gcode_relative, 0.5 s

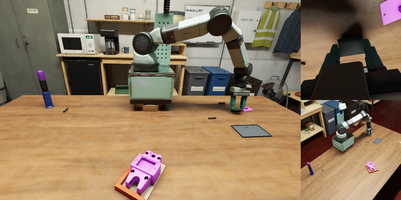R 113 518 799, 20 0 -98, -1 100 -1, 51. Camera 877 -56 1187, -91 6 -41, 5 100 3

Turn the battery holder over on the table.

G91 G1 X-6.2 Y-0.3 Z-9.4 A0.4 B-39.0 C0.1 S45.1
